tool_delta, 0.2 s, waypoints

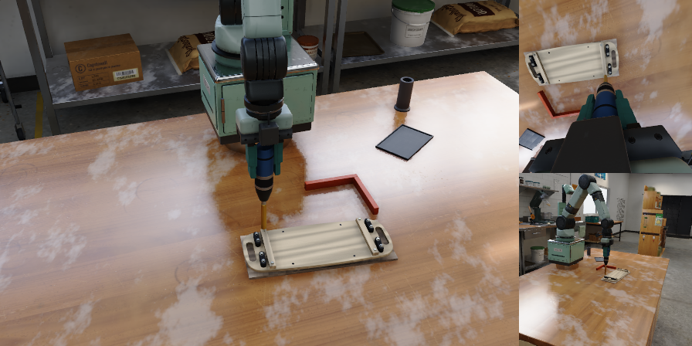R 10 593 822, 1 100 -3, -97 0 -23, 36. Camera 1541, 0 59 81, 100 0 0

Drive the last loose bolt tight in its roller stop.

R500500500499500519491
